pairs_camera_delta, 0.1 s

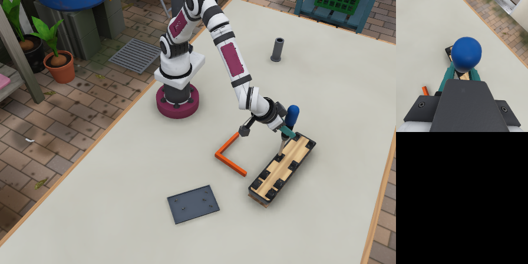R 275 -7 1045, 60 32 73, 33 73 -59, 29. Camera 1764, 1 -63 -78

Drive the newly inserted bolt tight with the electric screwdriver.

position x=+0 y=+4 z=+3 rotation rx=-0.1 ry=+0.0 rz=+0.0 grip=-29
